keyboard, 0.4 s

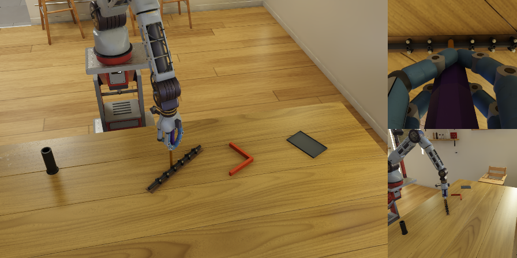R -81 980 1077, 2 100 1, 62 -2 78, 0, tips 21 -1 143, 18 9 146, -18 5 144, -18 -6 145. Base. Camera 1125, 0 64 76, 100 -1 0

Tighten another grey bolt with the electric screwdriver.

-
